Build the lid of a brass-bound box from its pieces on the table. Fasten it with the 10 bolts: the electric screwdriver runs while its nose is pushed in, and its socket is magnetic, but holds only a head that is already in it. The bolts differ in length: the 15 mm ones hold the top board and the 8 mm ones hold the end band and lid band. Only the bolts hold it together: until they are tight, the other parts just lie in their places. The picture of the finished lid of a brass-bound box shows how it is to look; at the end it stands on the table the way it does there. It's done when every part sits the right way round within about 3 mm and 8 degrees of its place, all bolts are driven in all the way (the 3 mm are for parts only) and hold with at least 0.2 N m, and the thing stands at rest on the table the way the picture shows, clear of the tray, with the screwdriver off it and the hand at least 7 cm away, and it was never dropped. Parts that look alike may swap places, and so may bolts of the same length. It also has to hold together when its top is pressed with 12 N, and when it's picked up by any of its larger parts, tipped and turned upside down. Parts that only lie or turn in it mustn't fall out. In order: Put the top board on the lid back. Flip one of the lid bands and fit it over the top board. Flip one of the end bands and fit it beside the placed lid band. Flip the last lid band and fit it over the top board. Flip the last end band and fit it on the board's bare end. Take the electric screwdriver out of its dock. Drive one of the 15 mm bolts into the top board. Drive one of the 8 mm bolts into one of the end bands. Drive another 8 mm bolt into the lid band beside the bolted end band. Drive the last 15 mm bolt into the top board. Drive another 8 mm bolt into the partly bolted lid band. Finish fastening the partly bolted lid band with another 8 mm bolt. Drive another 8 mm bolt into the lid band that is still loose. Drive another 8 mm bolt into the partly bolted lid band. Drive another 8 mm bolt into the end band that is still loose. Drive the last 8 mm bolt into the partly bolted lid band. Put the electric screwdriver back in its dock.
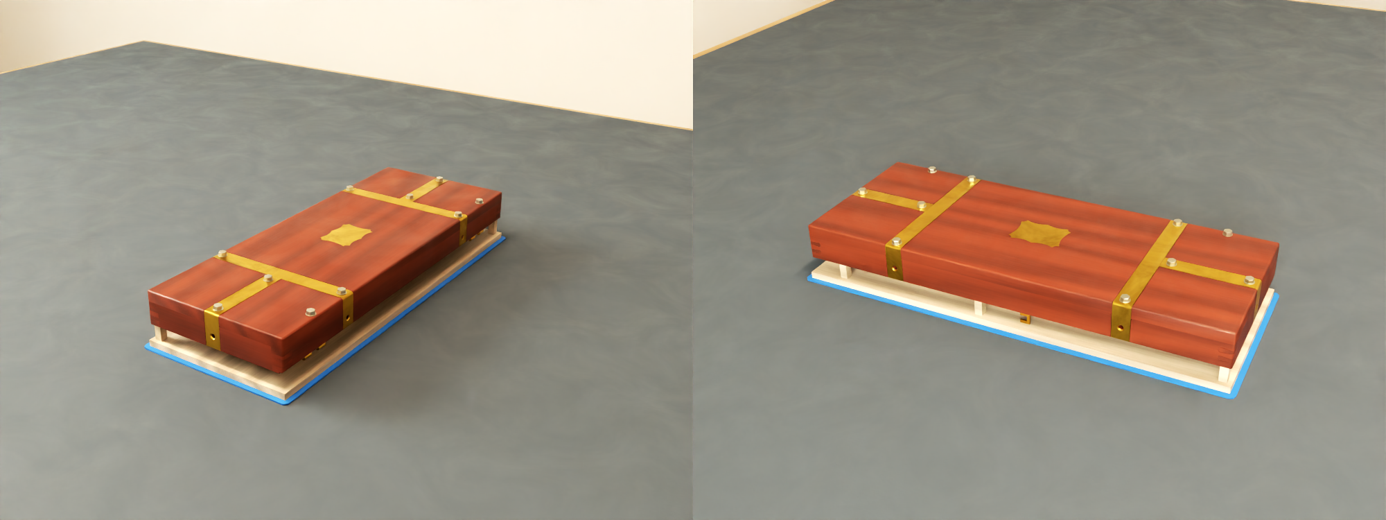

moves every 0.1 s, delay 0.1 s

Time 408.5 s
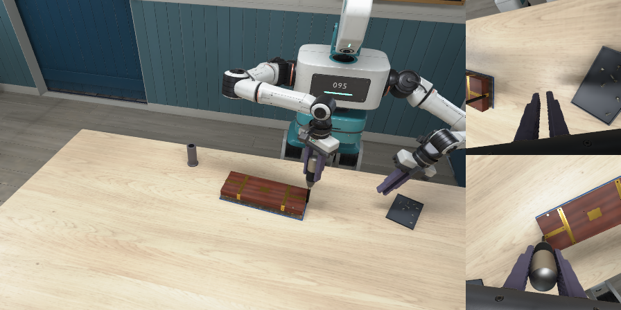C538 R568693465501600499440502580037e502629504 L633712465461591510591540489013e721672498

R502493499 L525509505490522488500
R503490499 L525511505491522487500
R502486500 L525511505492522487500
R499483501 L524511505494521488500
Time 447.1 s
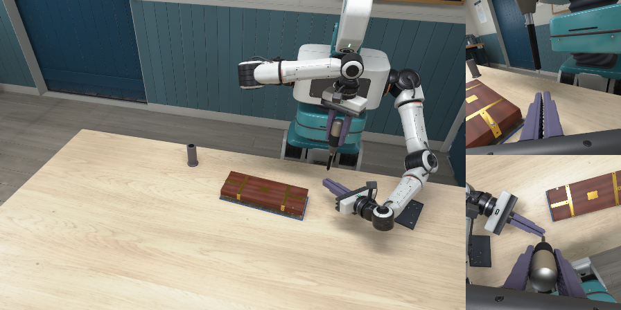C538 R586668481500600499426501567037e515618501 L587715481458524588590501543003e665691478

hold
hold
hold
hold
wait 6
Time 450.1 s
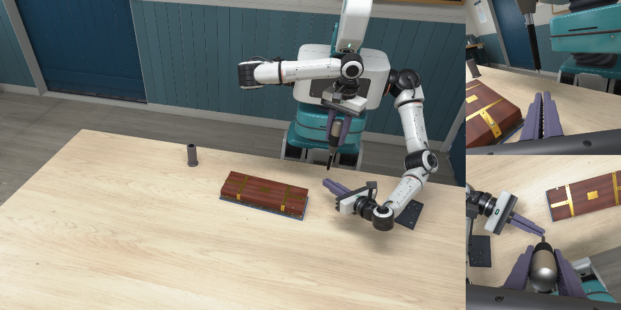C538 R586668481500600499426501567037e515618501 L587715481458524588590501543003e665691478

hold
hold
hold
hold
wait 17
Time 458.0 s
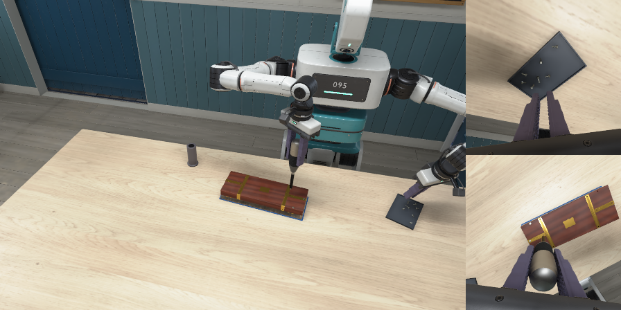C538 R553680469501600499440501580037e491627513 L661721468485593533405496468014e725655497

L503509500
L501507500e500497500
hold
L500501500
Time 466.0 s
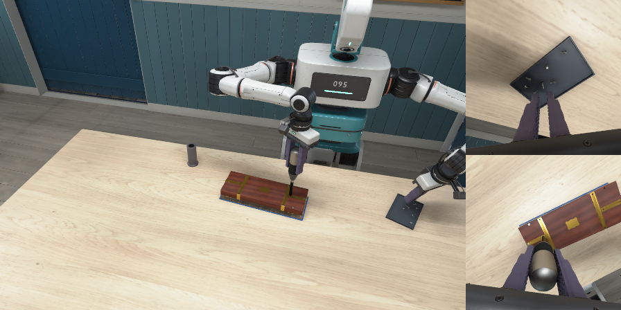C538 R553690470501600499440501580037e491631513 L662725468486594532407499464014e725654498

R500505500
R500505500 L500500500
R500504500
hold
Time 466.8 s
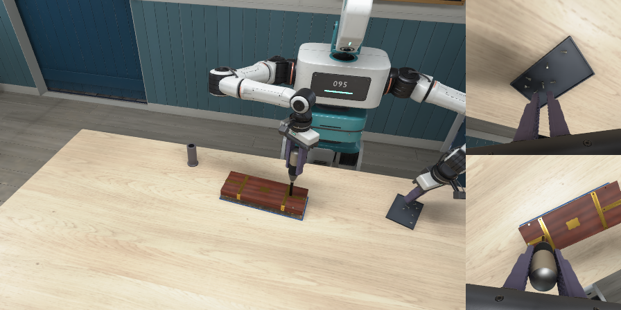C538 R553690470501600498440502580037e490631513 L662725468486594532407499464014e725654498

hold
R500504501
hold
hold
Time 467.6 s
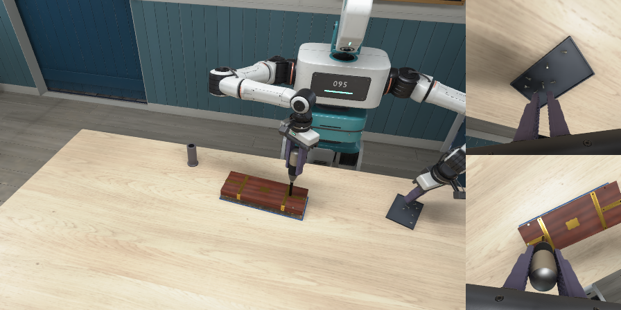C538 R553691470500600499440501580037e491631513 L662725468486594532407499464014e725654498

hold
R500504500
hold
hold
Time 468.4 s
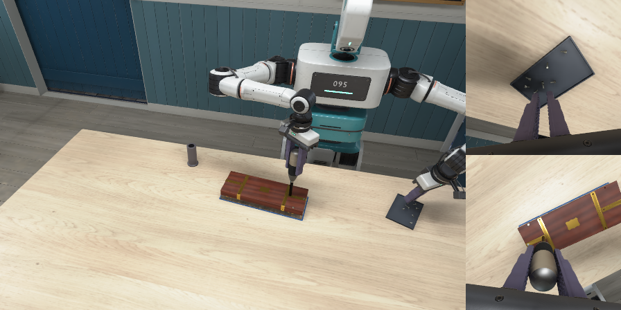C538 R553691470500600499440501580037e491631513 L662725468486594532407498464014e725654498

hold
hold
R500504500
hold
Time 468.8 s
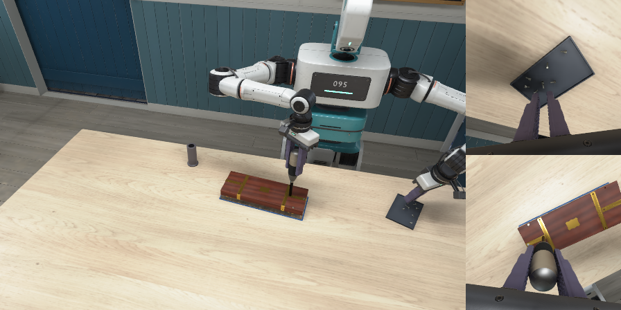C538 R553691470500600499440501580037e491631513 L662725468486594532407499464014e725654498

hold
R500504500
hold
hold
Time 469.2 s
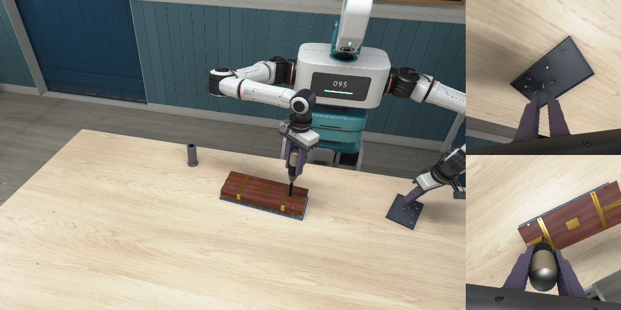C538 R553691470500600499440501580037e491631513 L662725468486594532407499464014e725654498

R500504500
hold
hold
hold
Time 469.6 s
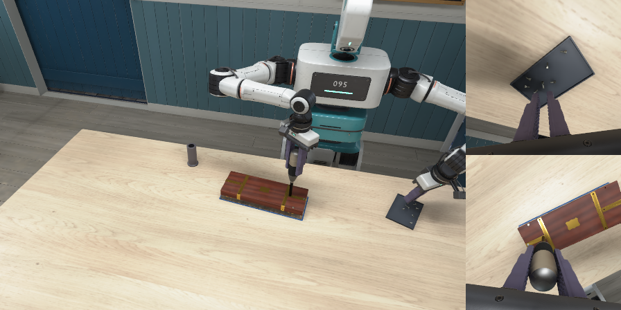C538 R553691470500600499440501580037e491631513 L662725468486594532407499464014e725654498

hold
hold
hold
hold
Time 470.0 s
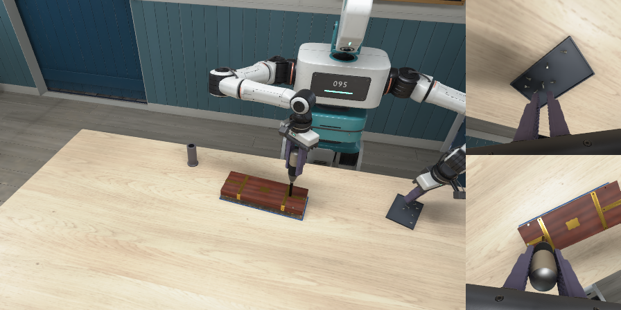C538 R553691470500600499440501580037e491631513 L662725468486594532407499464014e725654498

hold
hold
Re502550492
hold
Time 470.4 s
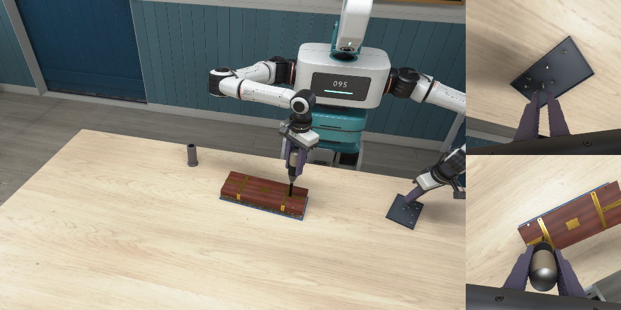C538 R553691470500600499440501580037e491631513 L662725468486594532407499464014e725654498

hold
hold
hold
R500504500
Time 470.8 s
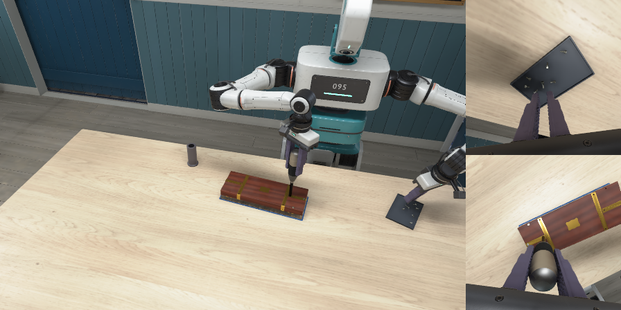C538 R553691470500600498440501580037e491643511 L662725468486594531407498464014e725656498

R500504500
hold
R500504500
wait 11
Re500510499
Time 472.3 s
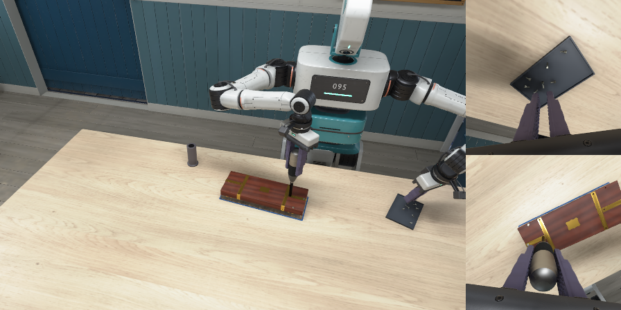C538 R553691470500600498440501580037e491644511 L662725468486594532407498464014e725656498

hold
hold
hold
hold
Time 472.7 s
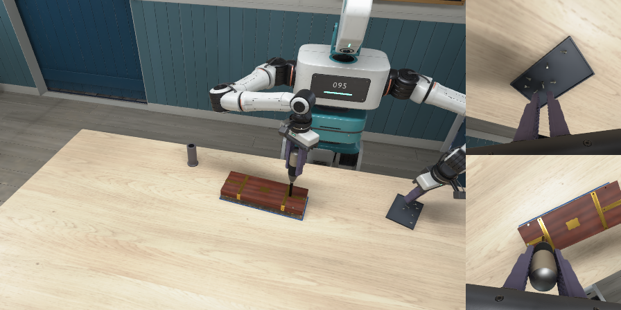C538 R553691470500600498440501580037e492646510 L662725468486594532407499464014e725655498

hold
hold
hold
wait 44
L500501500500500499503
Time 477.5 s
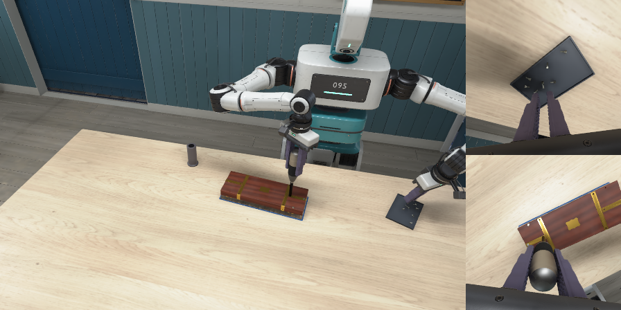C538 R553691470500600498440501580037e492646510 L662725468486594532407498464014e725655498

R500502500 L499503500500499499500
R500500500 L499506500500499500495
R500497500 L499510500500499500500
R500493500 L499512500500498500491
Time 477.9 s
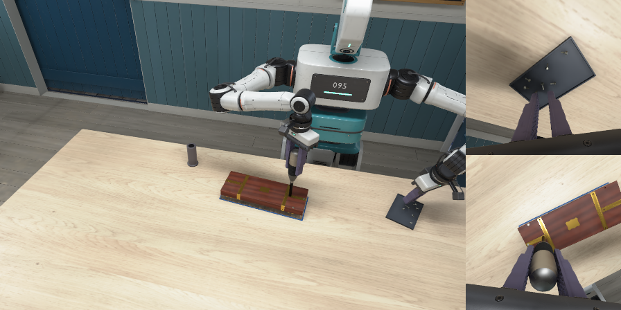C538 R553691470500600499440501580037e492645510 L662727468487594531407499463015e725656498

R500488500 L499512500
R500482500 L499510501
R500481500 L499507501
R500481500 L500505500
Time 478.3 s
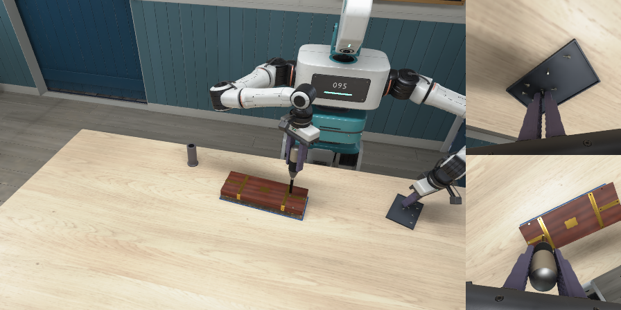C538 R553686470501600499440501580037e492643510 L661732468486594531408499461006e725657498

R500482501
R500484500 L500501500499500500493
R501488500
R500493500
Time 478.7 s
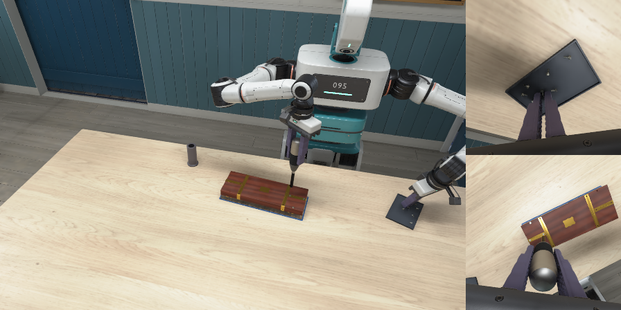C538 R553679470501600499440501580037e493639509 L661732468486594531408499462006e725657498

hold
hold
R500499500
hold
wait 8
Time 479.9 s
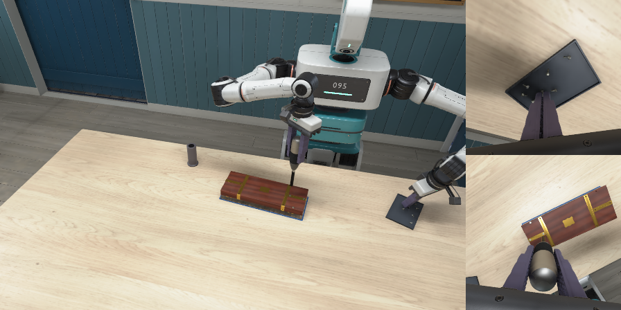C538 R553678470501600499440501580037e493639509 L661732468486594531408499462001e725657498

hold
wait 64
R502497499500501500500 L500500500
R504496496500502500500e503493498 L500498500
R509494491500505500500e508486496 L498494499500501501500
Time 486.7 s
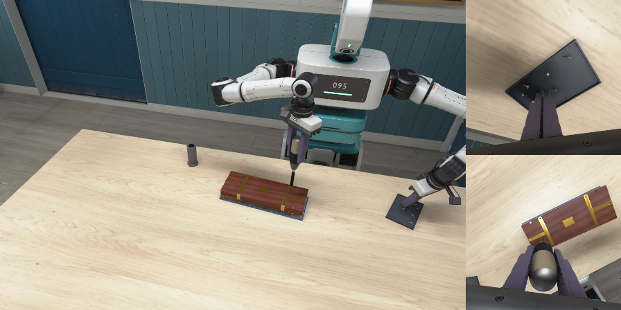C538 R553677470501600499441501581037e494638509 L661732468486594531408499462001e725657498

R515492486500508500500e514481493 L496489499499502502500
R522491479500511500500e522475489 L492485498497505504500
R527492472499514500500e529471487 L485483496496508508500
R531497468499517500500 L477485494494511511500
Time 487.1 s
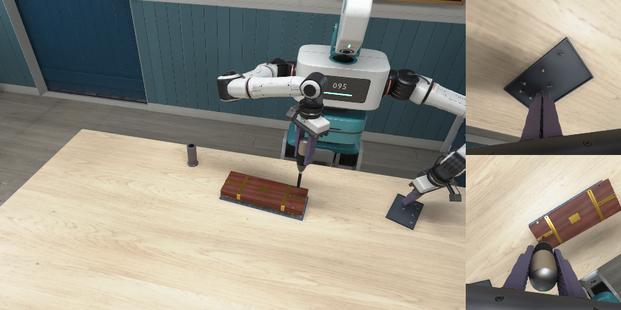C538 R559675463500600500450501587037e500631506 L659728468484594529406495465001e725656498

R532502466499518500500 L471486491491514514500
R529506469499515500500 L466486491489516517500
R523507475499513500500 L464487491487517518500
R517507482499510500500 L463489491486517517500
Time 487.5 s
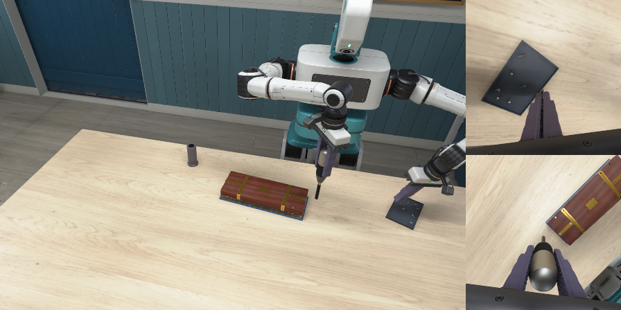C538 R572676449500600500473500596037e516626498 L647721464471593522405473487001e725656497

R511506489499506500500 L462491490485516516500
R506503495 L463494490484516515500
L463496489482516515500
L462499490481515514500
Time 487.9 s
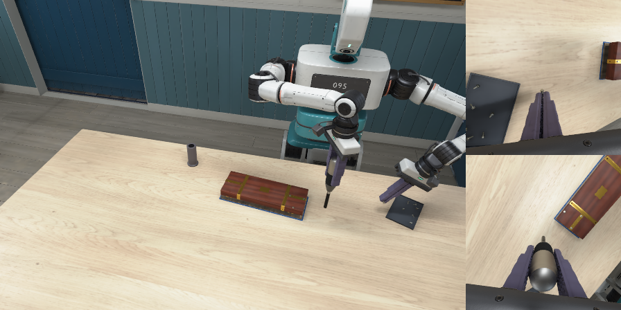C538 R578678444500600499483501599037e524627495 L631717460453588511415452519001e723658496

L461499489481515513500
L462499489480514513500
L463500489479514512500
R500499500500501500500 L463502490478513511500e491511494
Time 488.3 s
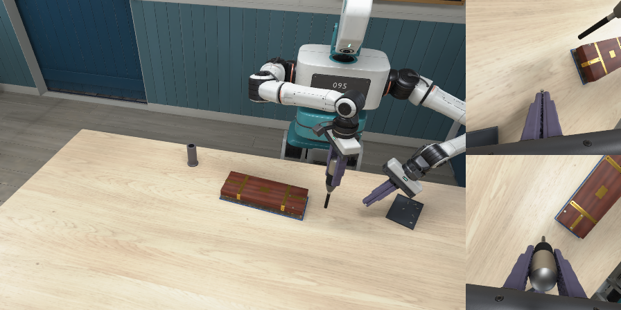C538 R578678444500600499483501599037e523627495 L614717455438578500433447552001e720663494

L464504489478512510500
L465507490477511510500
L466510490476510509500
L467511490475509509500
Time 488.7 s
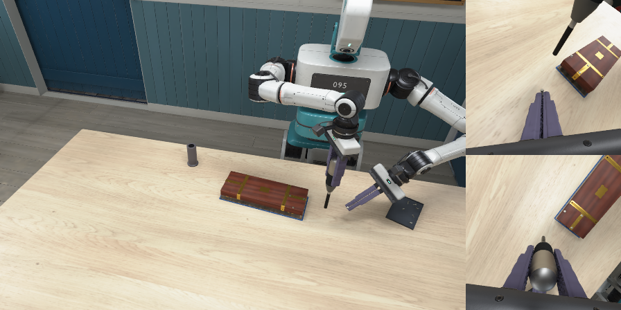C538 R578678444500600499484501599037e523627495 L598719451425566489454461580001e716669491

L468512490476509508500
L471511491478507506500
L476509493481505505500
L483507495487503504500
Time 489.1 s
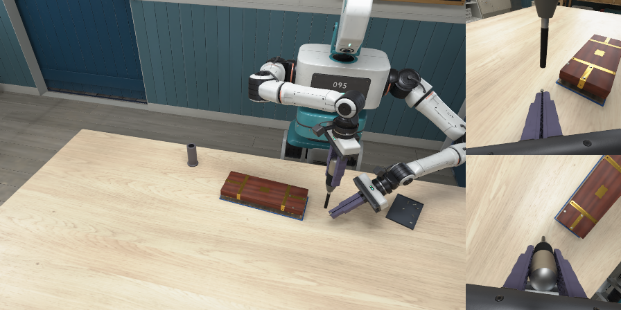C538 R578678444500600499484501599037e523627495 L584724447416551479469488594001e709678489

L490505497492502502500
L495502498495501501500
hold
hold
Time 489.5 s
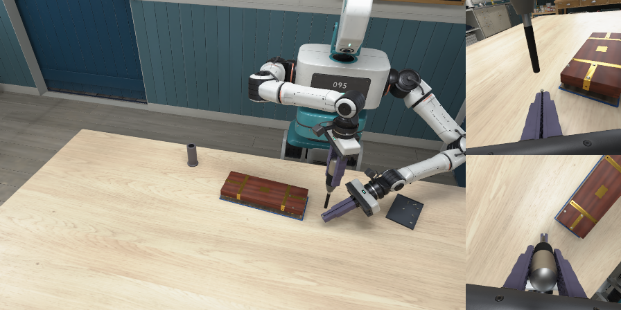C538 R578678444500600499484501599037e523627495 L579726446414544475473501596001e705683489

hold
hold
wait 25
L500498500
L500495500
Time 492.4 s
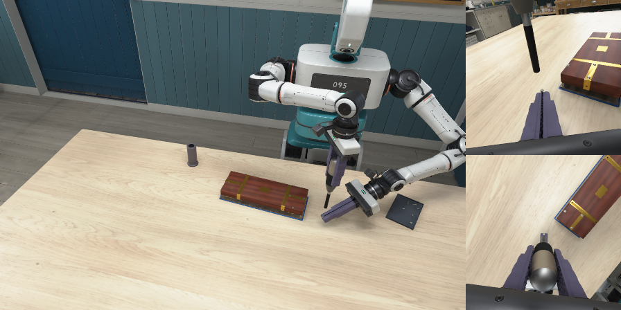C538 R578678444500600499484501599037e523627495 L579726446414544475473501596001e705683489

L500491500
L501487499
L501485499
L500485500
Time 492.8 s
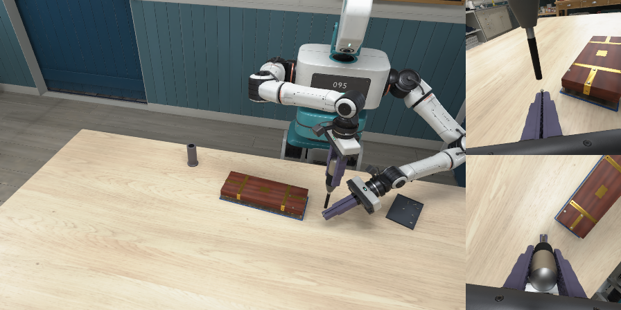C538 R578678444500600499484501599037e523627495 L579721445414544475473501596001e706682489

L500486499
L500488499
L500492500
L500495500
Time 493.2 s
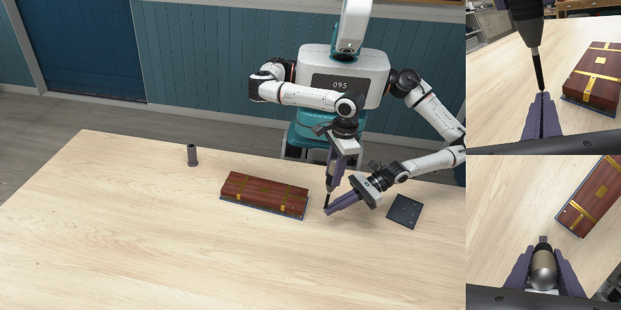C538 R578678444500600499484501599037e523627495 L579716445414544475473501596001e707680488

R500498500500497500500 L501497500
R500498501500493500500 L500497500
R500499501500490500500
R500500500501488500500 L500499500500500500500
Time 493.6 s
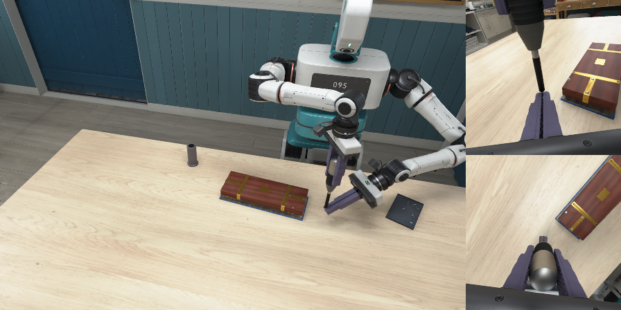C538 R578678444500600498477502597037e523627495 L579715445414544475473501596001e707679488

R500500500501487500500
R500500501500487500500 L500499500
R500499501500487500500
R500499501500487500500
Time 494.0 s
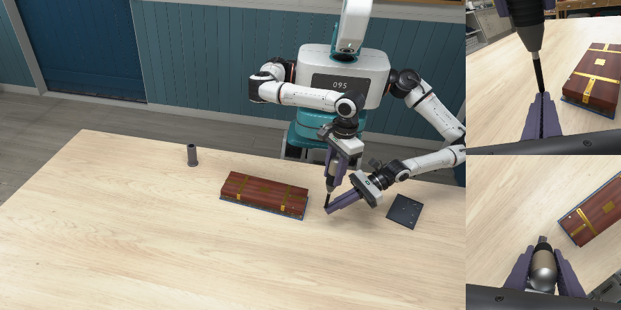C538 R578678444500600498458502591037e523627495 L579714445414544475473501596001e707679488

R500499500
R500499500501501500500
R500499500501507500500
R500499501500511500500
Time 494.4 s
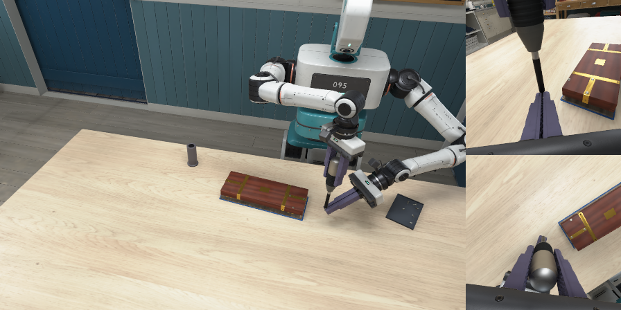C538 R578678444500600499453501588037e524627495 L579714445414544475473501596001e707679488

R500499501500512500500
R500499501500511500500
R500499500500505500500
R500499500501497500500
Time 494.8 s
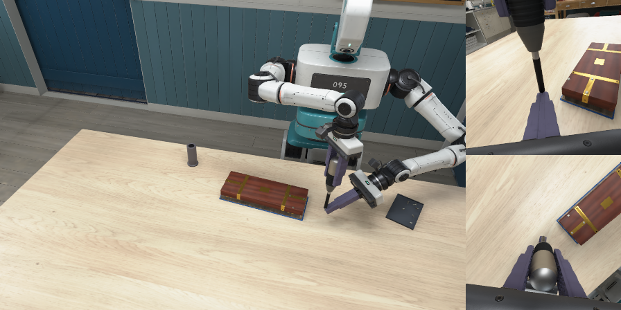C538 R578678444500600498467502595037e523627495 L579714445414544476473501596000e707679488

R500499500501495500500
hold
hold
hold
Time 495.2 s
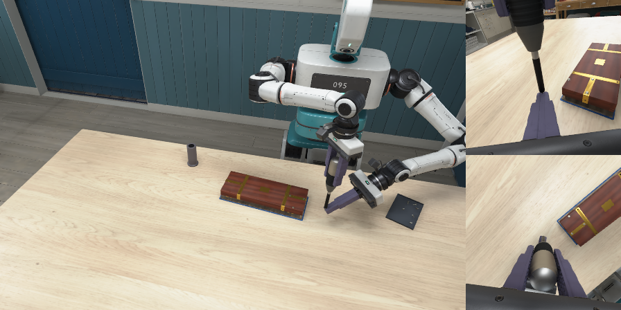C538 R578678444500600499463501593037e524627495 L579714445414544475473501596000e707679488

R500500501500500500500 Le490546525
L500500500500500500514
L502501500500500500507
R500498500
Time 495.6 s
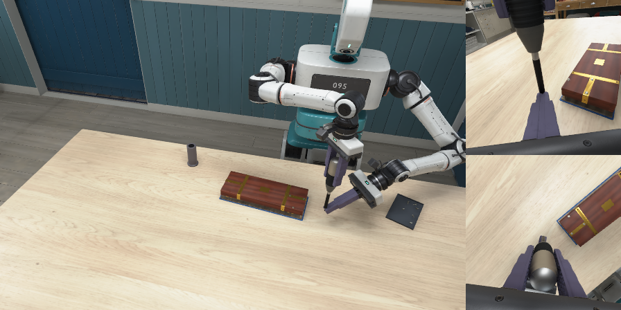C538 R578678444500600499463501593037e524627495 L579715445414544476473501596000e704690493

hold
hold
hold
hold
R500497500
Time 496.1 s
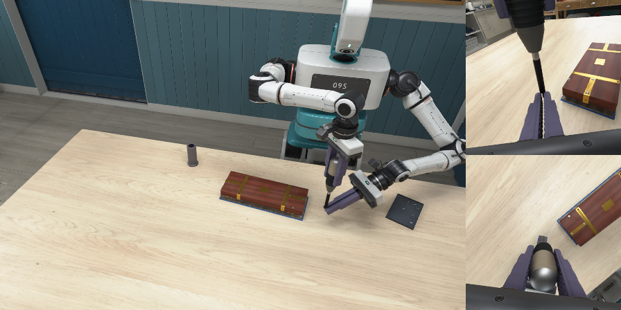C538 R578678444500600499463501593037e523627495 L579714445414544475473502596004e704691494

R500494500
R500490500
R500487500
R500486500
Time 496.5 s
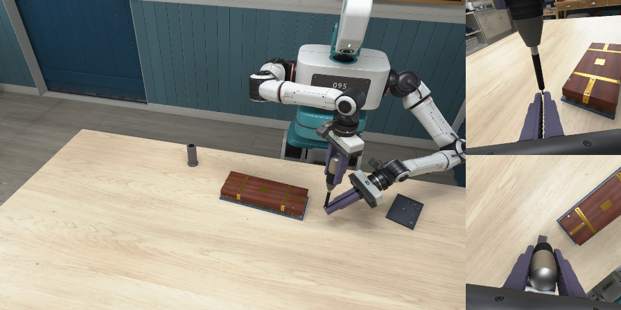C538 R578676444500600499463501593037e524626495 L579714445414544475473502596004e704691494

R500486500
R500486501
R501486501
R501488500
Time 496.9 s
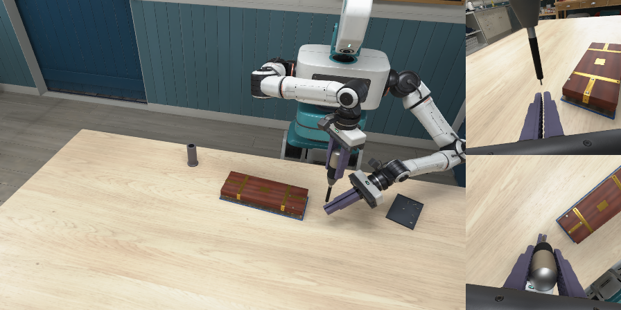C538 R578670444500600499463501593037e525624496 L579714445414544475473502596004e704691494

R500491500
hold
R500498500
hold
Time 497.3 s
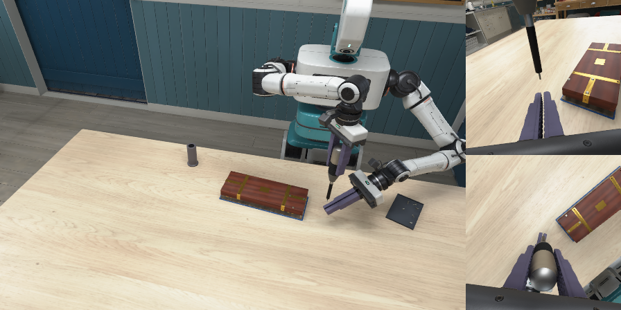C538 R578667444500600499463501593037e526622496 L579714445414544475473502596004e704691494

hold
Le492518511
hold
hold
hold
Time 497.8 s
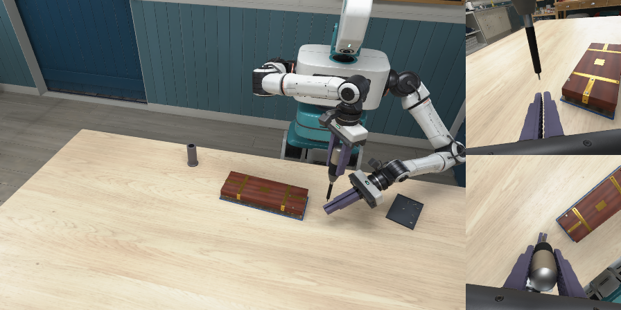C538 R578668444500600499463501593037e526622496 L579715445414544476473501596004e702695497

hold
hold
hold
hold
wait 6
